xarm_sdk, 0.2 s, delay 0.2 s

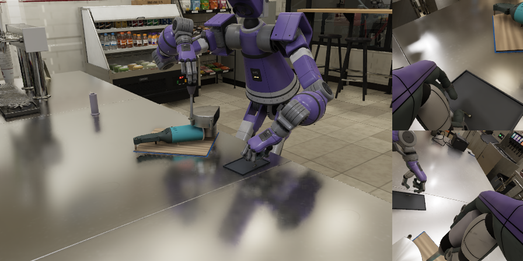R 522 -5 275, 0 4 -100, 72 70 3, 29, tips 16 22 124, 24 66 125, 7 67 126, -10 43 55. L 562 311 33, -21 -24 -95, -82 56 4, 11, tips 17 -29 106, 18 -65 108, 7 -44 74, -10 -40 66. Base. Camera 1578 892 572, -72 -60 -34, -63 77 -2
right.set_servo_cartesian([522.4, -5.4, 274.6, 178.1, -1.6, 134.3])
right.set_gripper_position(259)
right.move_thumb(15.7, 22.0, 124.4)
right.move_index(23.9, 65.8, 125.1)
right.move_middle(6.7, 66.6, 125.8)
right.move_ring(-10.0, 43.1, 55.5)
left.set_servo_cartesian([561.5, 310.5, 32.7, 177.7, -18.5, -123.7])
left.set_gripper_position(93)
left.move_thumb(17.4, -29.0, 106.1)
left.move_index(17.7, -65.2, 107.8)
left.move_middle(6.6, -43.9, 74.4)
left.move_ring(-9.8, -40.3, 66.1)
base.move(0.0, 0.0, 0.0)

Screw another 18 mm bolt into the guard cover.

right.set_servo_cartesian([521.8, -5.5, 271.1, 178.1, -1.6, 134.3])
right.set_gripper_position(126)
right.move_thumb(18.1, 52.9, 114.5)
right.move_index(21.6, 51.4, 120.2)
right.move_middle(6.5, 51.3, 119.6)
right.move_ring(-10.0, 42.9, 55.6)
left.set_servo_cartesian([561.4, 310.4, 32.9, 177.8, -18.5, -123.7])
left.set_gripper_position(95)
left.move_thumb(17.4, -29.2, 106.2)
left.move_index(17.7, -64.8, 107.1)
left.move_middle(6.6, -44.0, 73.7)
left.move_ring(-9.8, -40.3, 65.3)
